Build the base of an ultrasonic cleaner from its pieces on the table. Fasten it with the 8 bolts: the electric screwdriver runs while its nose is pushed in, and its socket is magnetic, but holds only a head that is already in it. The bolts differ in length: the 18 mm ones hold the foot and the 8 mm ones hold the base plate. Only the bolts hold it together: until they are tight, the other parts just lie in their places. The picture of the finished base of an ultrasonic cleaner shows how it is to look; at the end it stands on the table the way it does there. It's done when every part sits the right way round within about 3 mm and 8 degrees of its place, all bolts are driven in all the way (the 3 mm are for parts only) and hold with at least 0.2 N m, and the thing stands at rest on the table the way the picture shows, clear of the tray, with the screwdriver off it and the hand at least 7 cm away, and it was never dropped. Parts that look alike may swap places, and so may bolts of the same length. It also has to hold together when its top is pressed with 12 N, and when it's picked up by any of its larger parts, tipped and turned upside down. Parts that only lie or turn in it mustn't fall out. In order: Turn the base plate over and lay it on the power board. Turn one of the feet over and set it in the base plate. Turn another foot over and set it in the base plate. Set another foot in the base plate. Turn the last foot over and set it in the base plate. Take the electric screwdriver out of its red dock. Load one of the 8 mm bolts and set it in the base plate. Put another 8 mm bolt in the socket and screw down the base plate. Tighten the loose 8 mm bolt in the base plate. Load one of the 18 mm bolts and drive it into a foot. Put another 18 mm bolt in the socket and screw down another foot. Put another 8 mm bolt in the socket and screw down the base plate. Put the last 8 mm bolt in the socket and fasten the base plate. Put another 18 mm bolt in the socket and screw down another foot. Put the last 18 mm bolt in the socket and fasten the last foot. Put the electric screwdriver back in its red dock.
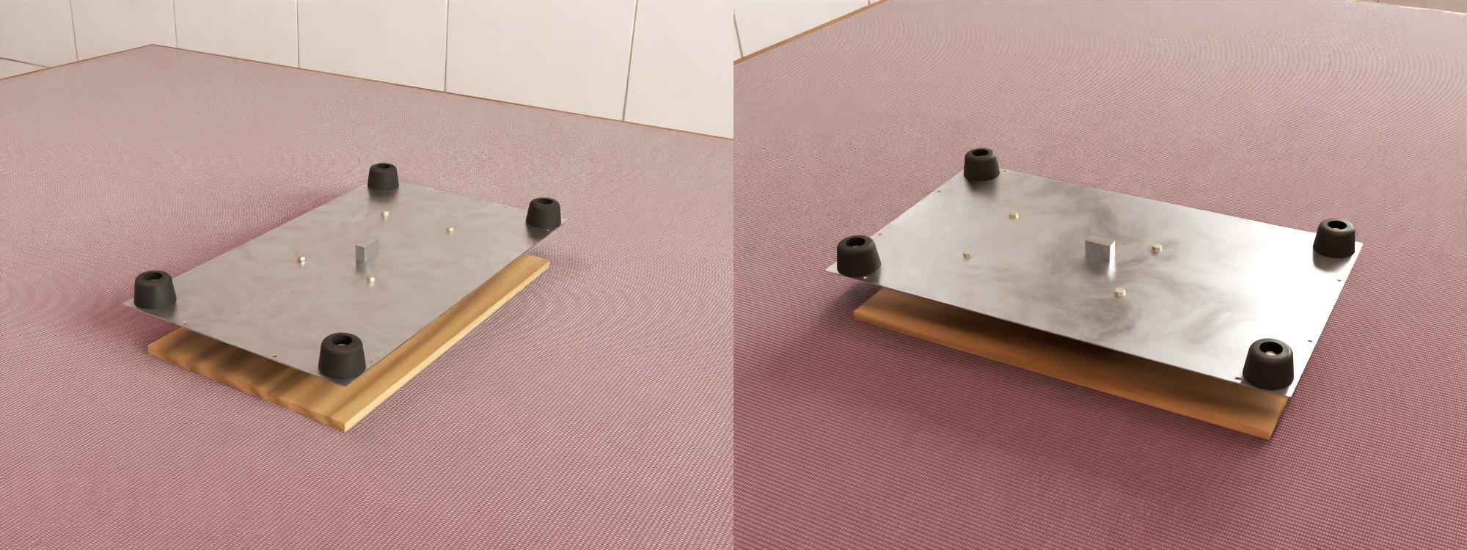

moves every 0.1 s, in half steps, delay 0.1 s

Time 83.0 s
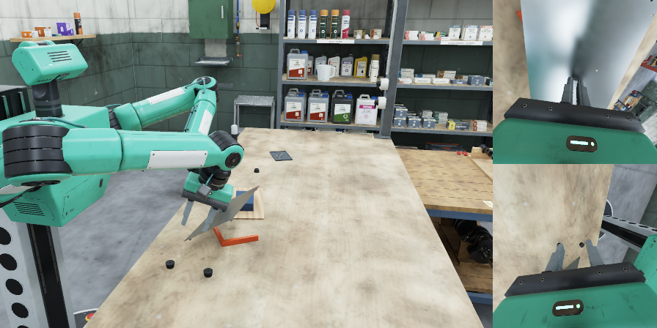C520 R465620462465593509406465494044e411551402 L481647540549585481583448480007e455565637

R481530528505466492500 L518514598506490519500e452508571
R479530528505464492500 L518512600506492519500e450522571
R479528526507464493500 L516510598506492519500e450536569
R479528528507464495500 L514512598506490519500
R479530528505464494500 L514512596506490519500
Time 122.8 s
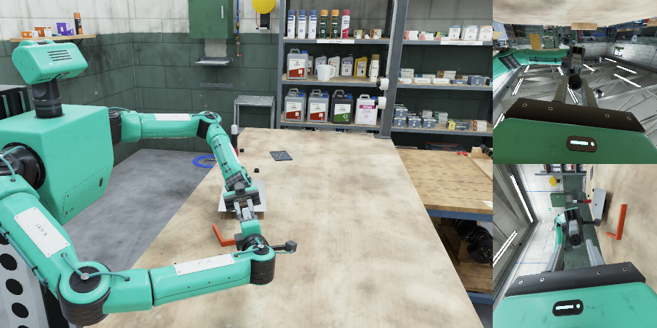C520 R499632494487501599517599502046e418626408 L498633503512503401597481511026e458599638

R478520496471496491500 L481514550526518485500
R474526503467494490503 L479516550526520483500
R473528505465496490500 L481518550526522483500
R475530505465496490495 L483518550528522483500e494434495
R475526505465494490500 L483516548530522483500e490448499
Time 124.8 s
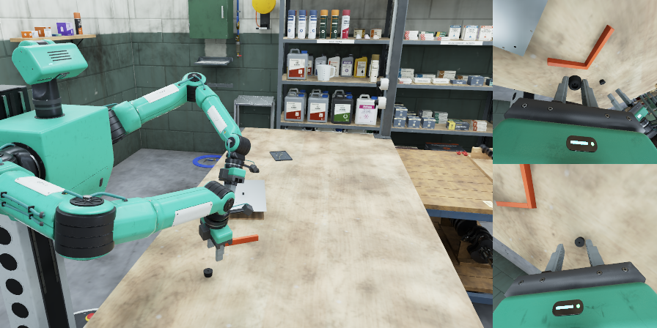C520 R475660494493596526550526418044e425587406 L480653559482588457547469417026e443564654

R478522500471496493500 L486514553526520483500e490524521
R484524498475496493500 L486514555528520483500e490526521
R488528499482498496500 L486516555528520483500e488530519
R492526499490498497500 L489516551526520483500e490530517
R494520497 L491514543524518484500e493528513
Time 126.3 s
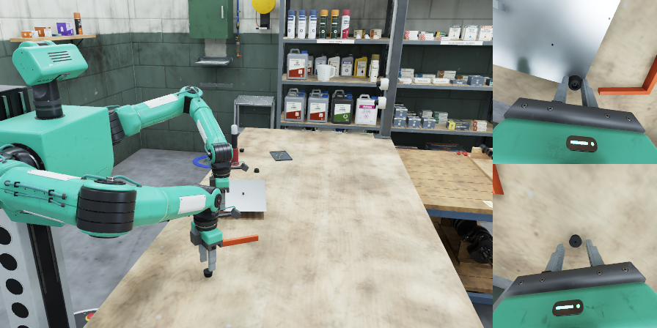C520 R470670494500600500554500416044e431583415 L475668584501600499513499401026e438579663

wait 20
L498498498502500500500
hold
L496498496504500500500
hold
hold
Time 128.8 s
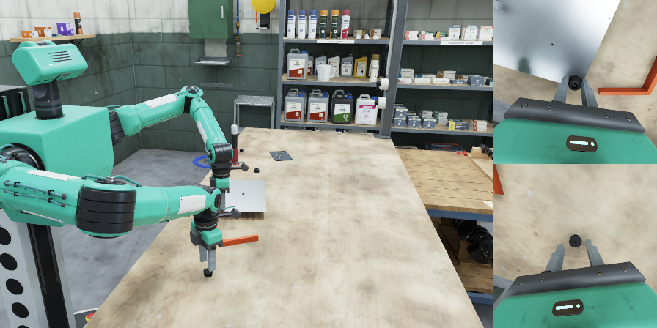C520 R470670494500600500554500416044e431583415 L475668584500600501513501401026e439579662

hold
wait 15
L498500500
L498502500
L498502500
hold
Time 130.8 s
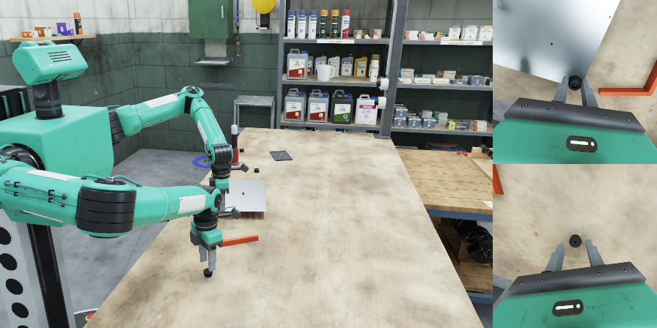C520 R470670494500600500554500416044e431583415 L475668584500600501513501401026e439579662

hold
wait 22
R498502498 L498500498500500500518
R498512498
R498522498
R498528498
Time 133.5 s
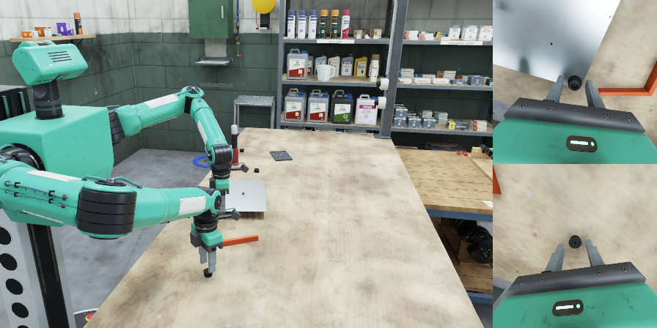C520 R470672494500600500554500416044e431584416 L475669584500600501513501401044e439579662

R498528498 L498496500
R498518498
R498506500e503500506
R498500500
hold
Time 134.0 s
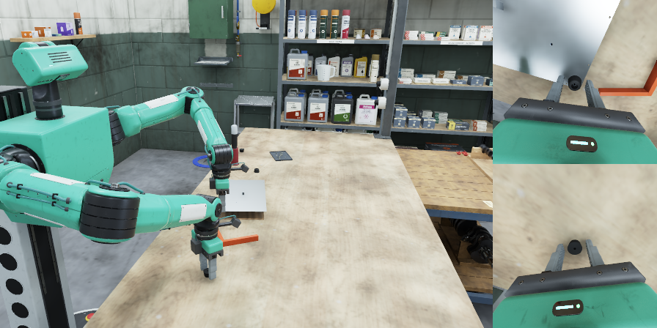C520 R470678494500600500554500416044e432587416 L475669584500600501513501401044e439580662

hold
R498498498500500500460
R498498498500500500460
R498498500500500500460
R498500500500500500490
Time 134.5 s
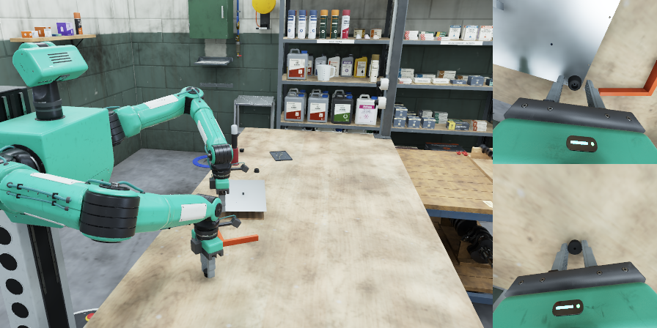C520 R470677494500600500554500416027e432586417 L475668584500600501513501401044e439580662

R498500500500500500490
R498498498500500500490
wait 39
R498492500 L498490500
R496484500 L498482500
R496472500502500498500 L496472496498500500500
R496462502506500499500 L497466488494500501500
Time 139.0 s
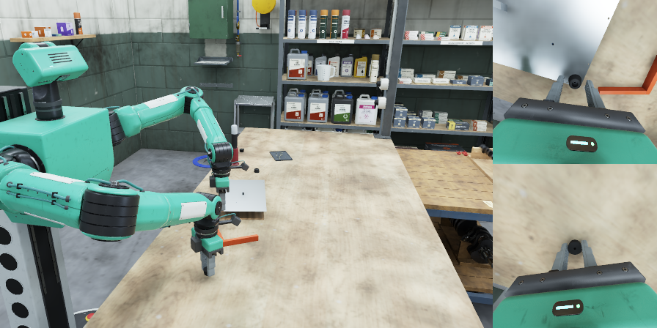C520 R470675494500600500554500416027e432585416 L475666584500600501513501401044e438579662

R500458502513498495500 L499464476488500503500
R502460502517496492500 L500468464479500506500
R506466503525496491500 L501472450473498507500
R509470507532494487500 L504476442467498509505
R509474509534494487500 L502478440465500510500
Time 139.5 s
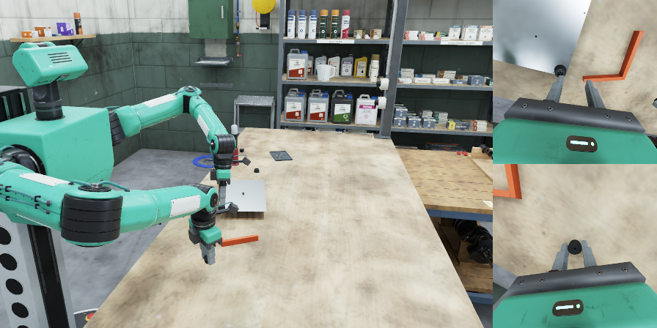C520 R471666495506598516557510418027e427583409 L476658575496598483515484402044e437579664

R507474509534494485500 L502478440465498510500e506510497
R507472507534494485500 L500478440465498508497
R505472507534494485500 L498476439465498508500
R505472509534494485500 L500476440465498508500
R505470509534494485500 L503478438465498508500
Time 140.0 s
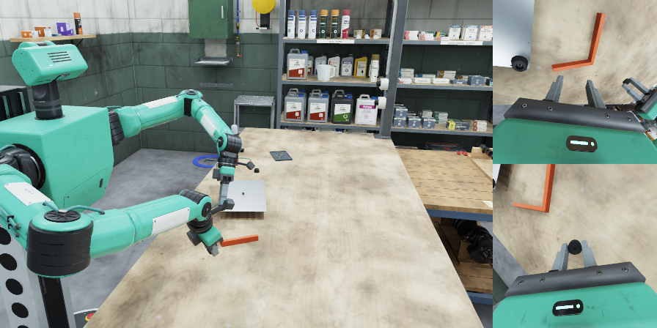C520 R473659497516587546564526428027e416590396 L477652558488587452519455413046e438583663

R507470507534492487500 L504478440463498508500
R505470507534492487500 L504476444463498510500
R505470507536494486500 L504474444465498510500
R505470507536494486500 L504472440465498508500
R505468507534494485500 L504472440465498508500
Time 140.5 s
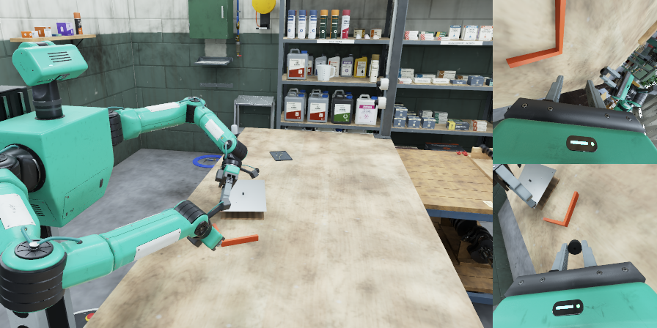C520 R476651500522566572572538442027e407601388 L479646543483566427525431432046e441590661

R505466509534494485500 L504474444465498508500e516536482
R507466509534494485500 L502474444465498508500
R505468509534494485500 L500472444465498508500
R503468506534494485500 L500472444463498508500
R505464507534494485500 L504472444463498508500
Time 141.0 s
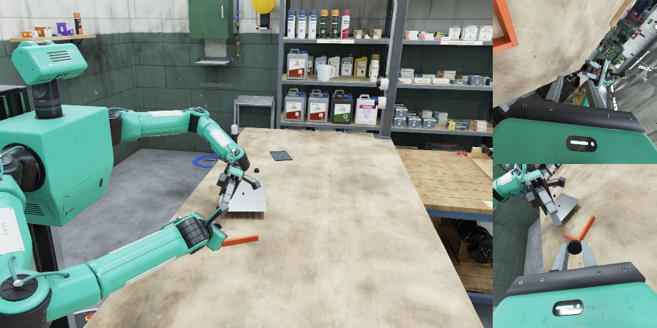C520 R478642502524538589580544459027e399616386 L480639527480537409532415458046e444600657

R503464506534492487500 L503472448465498510500
R501464506534492487500 L503472450467498511500
R502468504532494487500 L499476450469498507500
R500472504527496489500 L497480449473498505500
R500480502519498492500 L491486453483500504500
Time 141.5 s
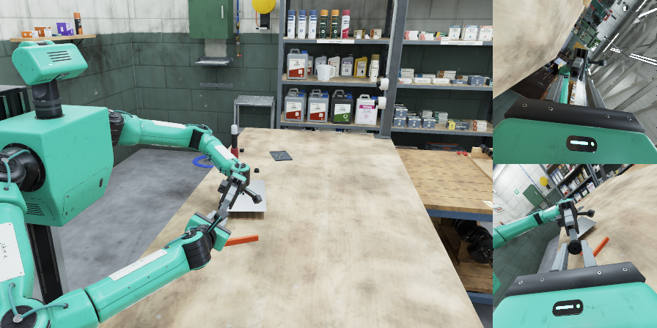C520 R479633503522508597587543477027e394635391 L481633513480507402539409486046e447617649

R498486502511498495500 L489490455492500503500
R498494500 L490496459
R498498500502500500500 L491502467498500500500
L492500479
L493498487
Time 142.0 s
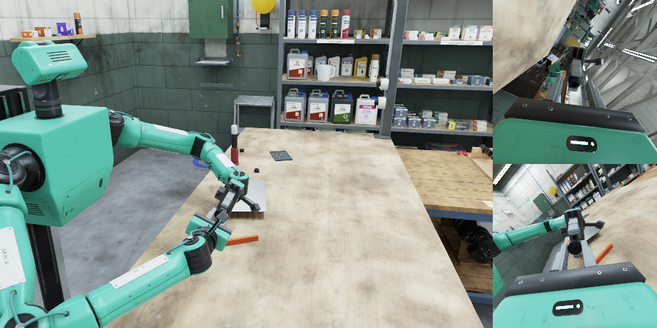C520 R479631503521500598589542481027e393641394 L479632502479500402541409491046e451624640

hold
hold
L498498500500500500460
L498498500500500500460e506496499
Re506498497 L498498500500500500465
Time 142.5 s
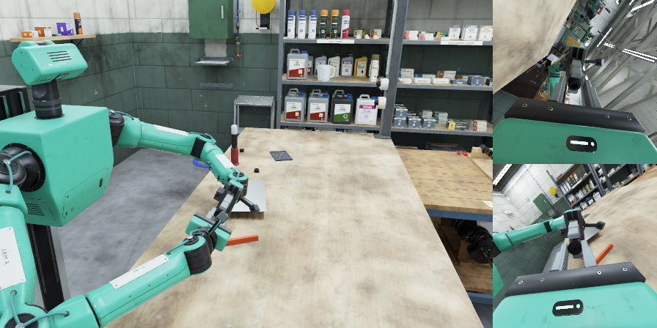C520 R479631503521500598589542481027e393641394 L479632501479500402541409491027e451624639

hold
hold
hold
hold
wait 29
R498498500500500500519
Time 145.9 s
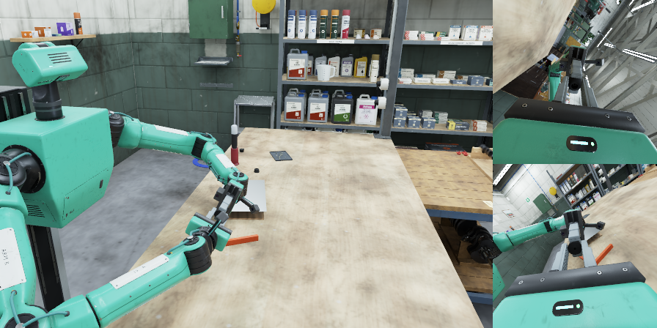C520 R479631503521500598589542481027e393641394 L479632501479500402541409491025e452624639

hold
hold
hold
R498498500 L498498502
R499498494 L499498508
R497498486 L503500514
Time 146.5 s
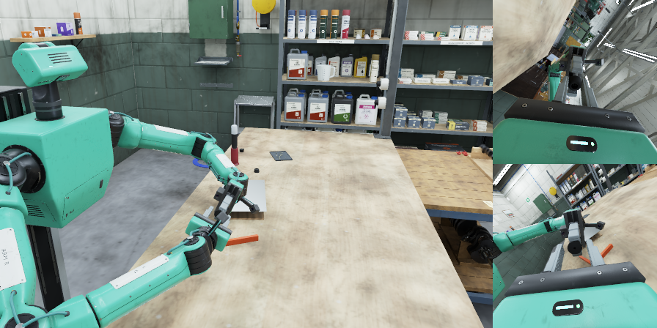C520 R479631502521500598589542481046e393641394 L479632501479500402541409491025e452624639

R495498475 L507502527504502496500
R491498467 L510506539509504493500
R490500465 L515512548515506490500
R489502467 L516518554522508486500
R493500475 L518520554528510483500
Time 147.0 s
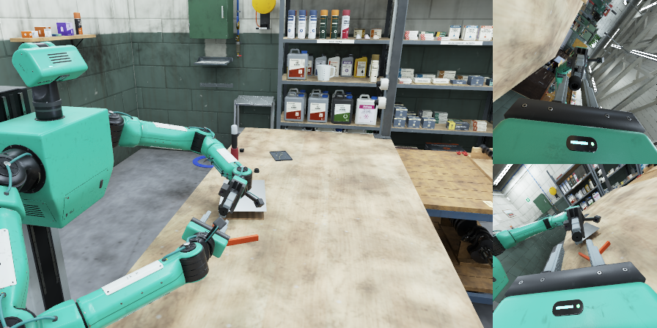C520 R478632495521500598589542481046e389640391 L482634511477509403535408483025e450619644

R496500483 L520520554530512481500
R497500492 L522520557530514481500
L524520557530512481500
L524520557530512481500
L524520555530512481500
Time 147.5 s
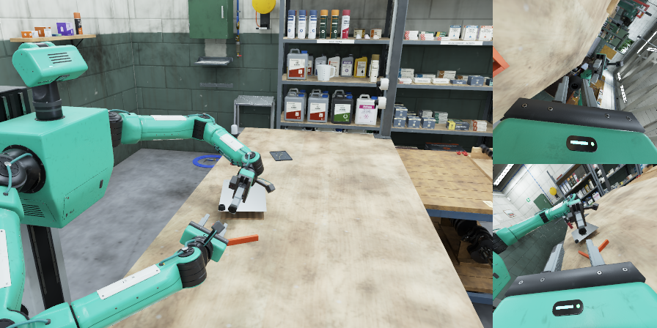C520 R477632492521500598589542481046e386640389 L489640526471539413517412455025e451605649

L524522555530512481500
L522526557530512481500e507462495
L522524555530512481500
L522520555530512481500
L524520557530512481500
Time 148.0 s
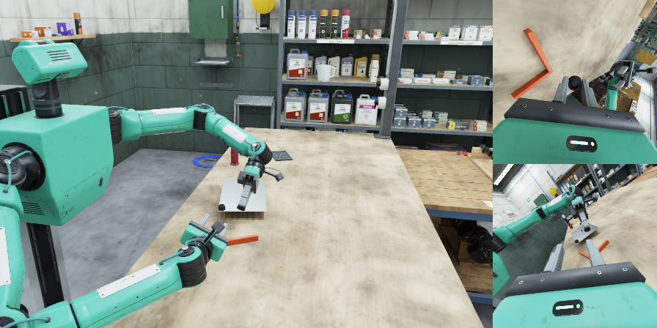C520 R477632492521500598589542481046e386639389 L495647541471566431496427432025e451595649

L524520559530512481500
L524520559530512481500
L526520561530512481500
L526518559530512481500
L526516559530512481500
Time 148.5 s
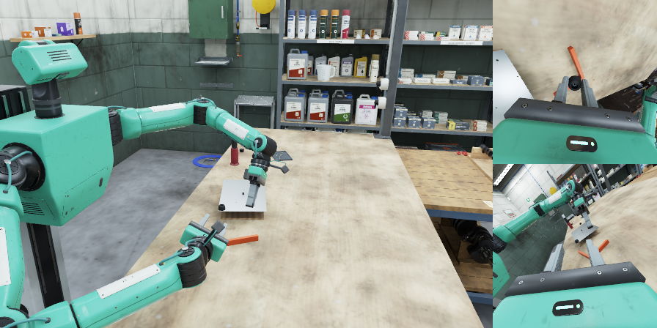C520 R477632492521500598589542481046e386639390 L502652557478586455477450416025e451589649

L526516561530512481500
L526516561530512481500e503478494
L526514561530512481500
L526512557528512481500
L523514553526510483500
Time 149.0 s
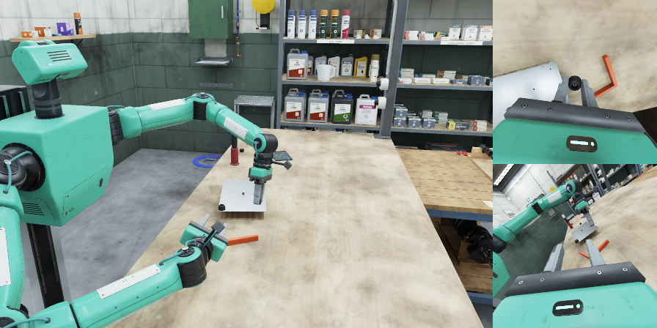C520 R477632492521500598589542481046e386639389 L510657574490598482461480410025e451583649

L521518546524510484500
L515522534517508488500
L508526521511504493500
L503526508
L500522502502500498500
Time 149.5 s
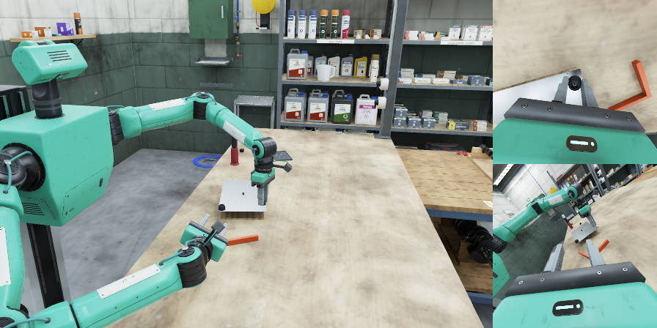C520 R477632492521500598589542481046e386639389 L514663583500600499454499411025e452583648

L500516498
L500510498
hold
hold
hold
